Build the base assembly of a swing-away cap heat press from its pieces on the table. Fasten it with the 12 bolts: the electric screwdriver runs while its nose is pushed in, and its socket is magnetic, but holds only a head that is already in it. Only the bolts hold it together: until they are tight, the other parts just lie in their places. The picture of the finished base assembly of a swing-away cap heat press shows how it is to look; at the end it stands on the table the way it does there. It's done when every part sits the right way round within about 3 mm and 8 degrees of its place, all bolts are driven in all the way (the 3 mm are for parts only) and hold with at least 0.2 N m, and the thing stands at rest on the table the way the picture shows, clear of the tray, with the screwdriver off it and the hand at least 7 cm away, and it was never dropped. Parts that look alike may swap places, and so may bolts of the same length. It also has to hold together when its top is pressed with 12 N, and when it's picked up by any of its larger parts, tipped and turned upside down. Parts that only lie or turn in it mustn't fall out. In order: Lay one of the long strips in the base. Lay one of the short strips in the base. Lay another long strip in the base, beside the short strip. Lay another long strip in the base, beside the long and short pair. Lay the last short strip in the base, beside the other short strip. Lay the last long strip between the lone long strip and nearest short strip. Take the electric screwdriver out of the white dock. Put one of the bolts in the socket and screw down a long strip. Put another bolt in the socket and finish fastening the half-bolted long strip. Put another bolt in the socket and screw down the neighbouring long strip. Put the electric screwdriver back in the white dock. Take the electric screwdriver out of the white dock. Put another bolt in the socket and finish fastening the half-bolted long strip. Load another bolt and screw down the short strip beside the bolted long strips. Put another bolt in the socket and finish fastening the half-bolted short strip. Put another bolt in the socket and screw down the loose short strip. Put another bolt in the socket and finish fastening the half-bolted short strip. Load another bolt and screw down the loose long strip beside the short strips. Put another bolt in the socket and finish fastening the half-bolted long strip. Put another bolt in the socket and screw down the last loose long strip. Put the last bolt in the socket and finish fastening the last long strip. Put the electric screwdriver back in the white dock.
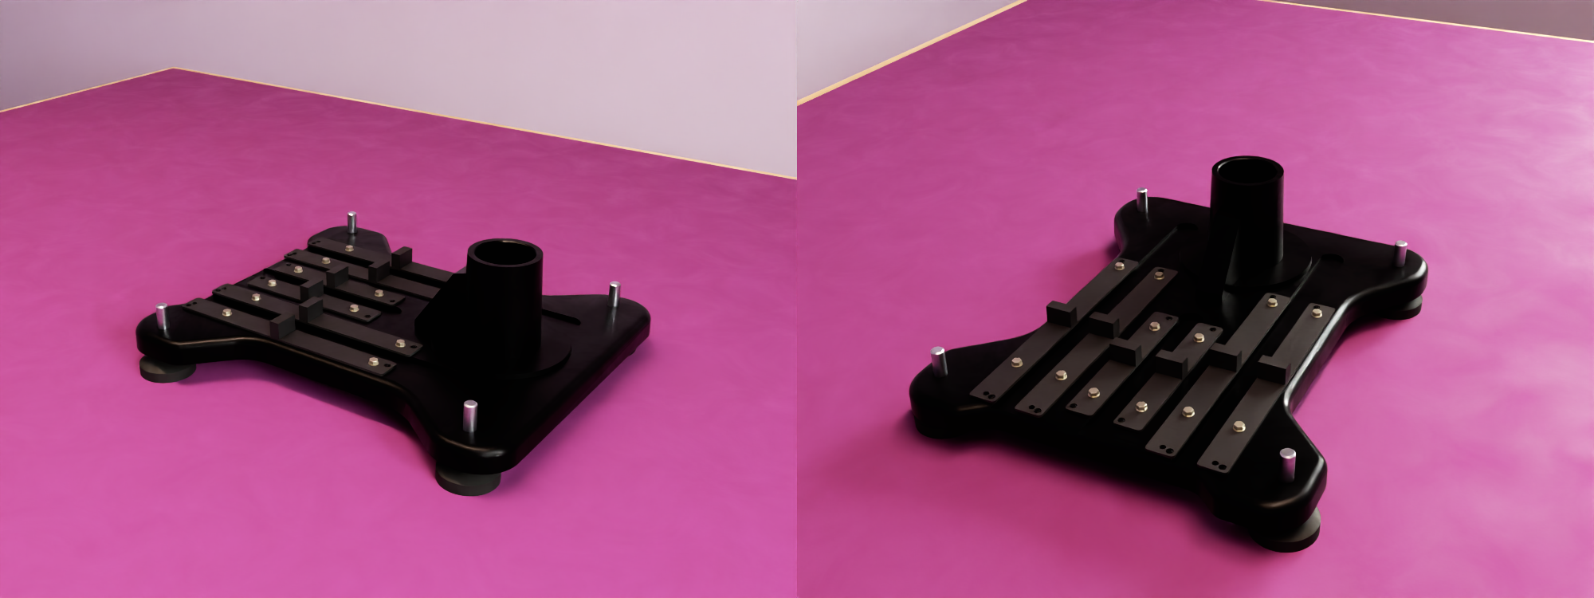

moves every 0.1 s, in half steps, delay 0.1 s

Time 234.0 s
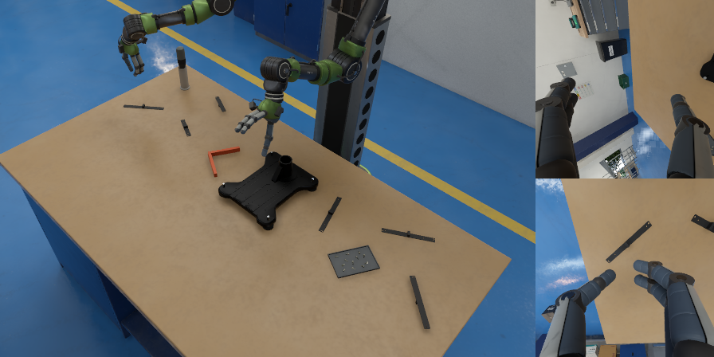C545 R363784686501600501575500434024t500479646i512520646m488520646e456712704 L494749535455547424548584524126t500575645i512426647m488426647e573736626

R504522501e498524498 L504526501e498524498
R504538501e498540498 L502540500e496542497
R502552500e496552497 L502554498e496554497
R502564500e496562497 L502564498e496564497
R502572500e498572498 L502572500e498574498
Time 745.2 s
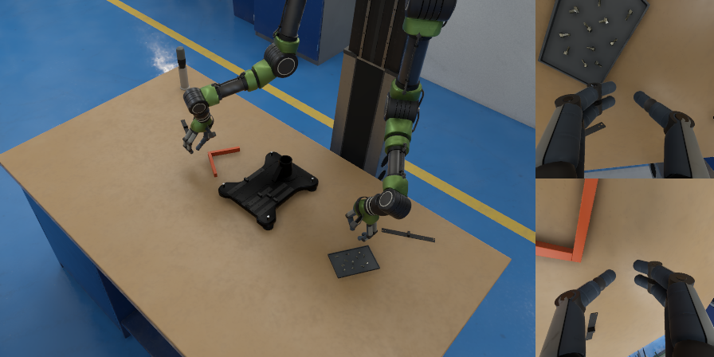C545 R433817603467593484434465433024t500479645i512520646m488521647e516735632 L583819502492599507428489568025t500521645i512480646m488480647e613737566

R495508538509484494500 L560502487500464490500
R497506536509484494500 L566502486500462492500
R499506538509482494500 L573502490499460494500
R499506538509482494500 L579504493501460494500
R499504536509482494500 L582504495501460496500
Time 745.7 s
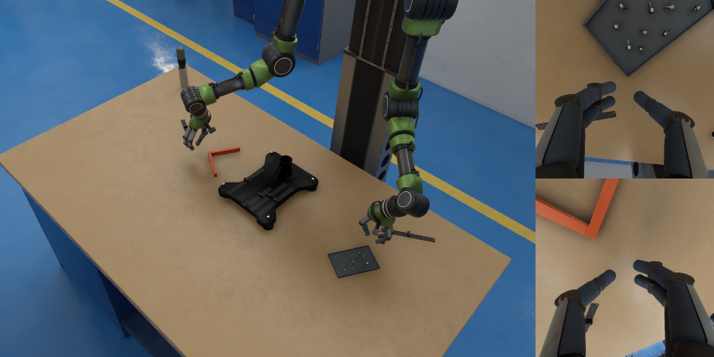C545 R432819611474595486442473423024t500479645i512520646m488521647e514735633 L597820499496600507411494545025t500521645i512480646m488480647e613737568

R499504538509484494500 L584504498499460496500
R501504539510484492500 L586502498499460496500
R500504541510482490500 L584502498499460496500
R500502543510482490500 L582500497497460495500
R500502543510482490500 L580500497497460495500
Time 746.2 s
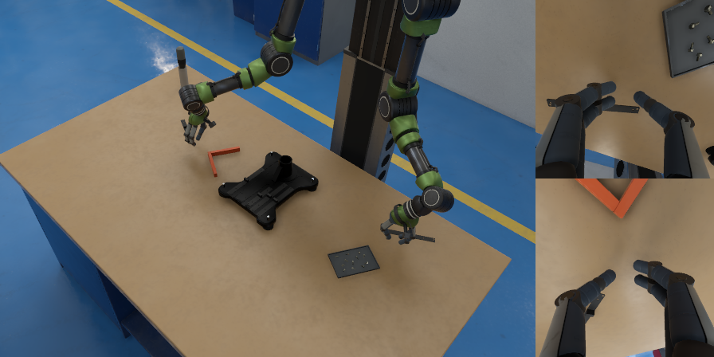C545 R432821619481598490452482414024t500479645i512520646m488521647e512735633 L615820498497600506401496515025t500521645i512480646m488480647e611737569

R500500543510482490500 L578500499497460495500
R500500545510480488500 L578500497497462495500
R502498545510480488500 L576500496497462495500
R501498547510480488500 L576498496495460495500
R502496545509482487500 L572498497495462495500
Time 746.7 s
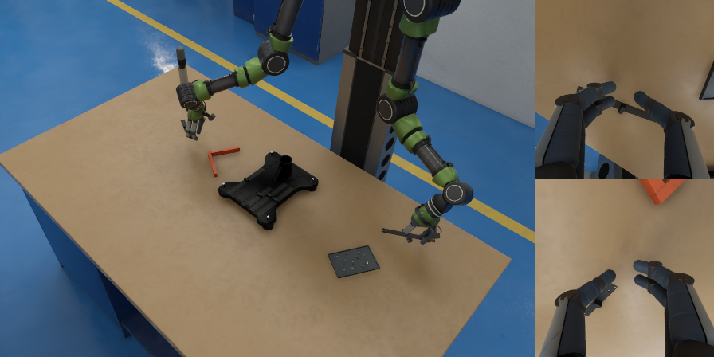C545 R432821629492600495464492407024t500479645i512520646m488521647e509734634 L633821496498600502401498485025t500521645i512480646m488480647e610737568

R500494541509482487500 L565498500497466495500
R500494533508486489500 L551500501499474496500
R501496518 L530500502
hold
R502500502500500500500
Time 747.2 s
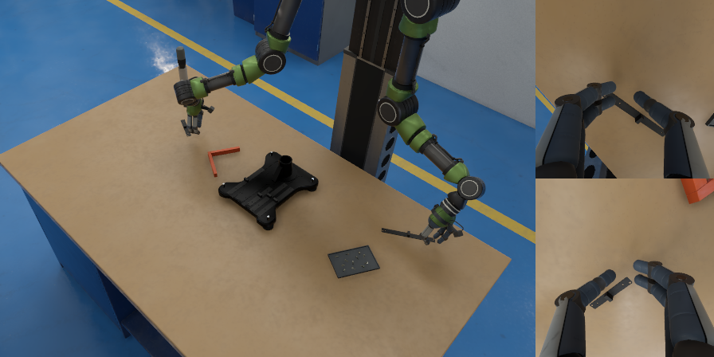C545 R432820637500600500475500403024t500479645i512520646m488521647e506733635 L645821496500600500407500463025t500521645i512480646m488480647e611737566

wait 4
L502500500
hold
hold
B500494500
B501481500
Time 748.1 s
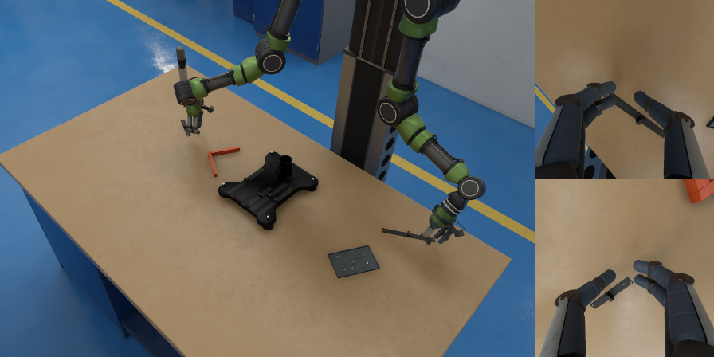C545 R432820637500600500475500403024t500479645i512520646m488521647e506733635 L646821496501600500407501462025t500521645i512480646m488480647e611737566

B502467500
L492492509498500500500 B502458500
B502456500
L497496506 B502462500
B501476500
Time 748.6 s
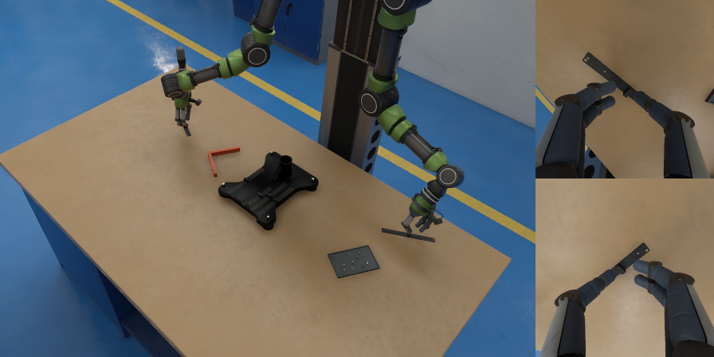C545 R416821651501600500475500403024t500479645i512520646m488521647e493733646 L630820509501600500407501462025t500521645i512480646m488480647e597737578

hold
hold
hold
hold
hold
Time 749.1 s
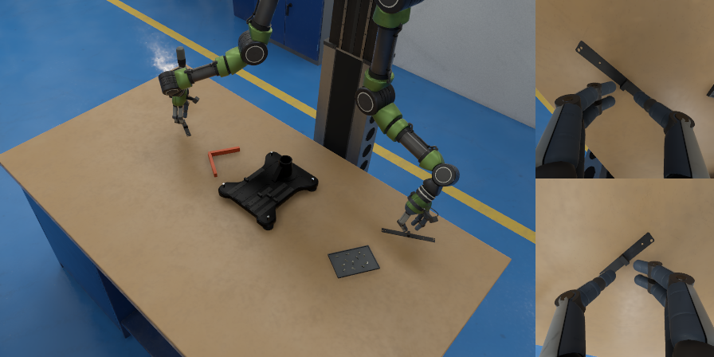C545 R415820651500600501475501403024t500479645i512520646m488521646e489733650 L629821510500600500408500462025t500521645i512480646m488480647e594737581

hold
hold
hold
hold
hold
